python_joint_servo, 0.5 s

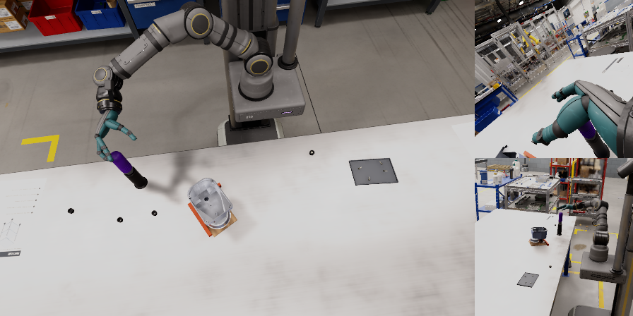R joints 89 41 27 71 62 60 -14, 417 -436 254, 74 61 -27, 60 -79 -14, 72, tips 12 -3 104, 17 80 107, 3 82 105. Torso joints 432. Base. Camera 811 -130 870, -46 2 -89, 11 99 -4
arm.servo_j([1.560, 0.710, 0.478, 1.243, 1.074, 1.045, -0.245])
arm.gripper.move(0.072)
arm.move_thumb(0.012, -0.003, 0.104)
arm.move_index(0.017, 0.080, 0.107)
arm.move_middle(0.003, 0.082, 0.105)
torso.move(0.432)
base.move(0.000, 0.000, 0.000)

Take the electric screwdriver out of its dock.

arm.servo_j([1.638, 0.883, 0.516, 1.301, 1.215, 0.924, -0.625])
arm.gripper.move(0.071)
arm.move_index(0.018, 0.083, 0.105)
arm.move_middle(0.003, 0.081, 0.105)
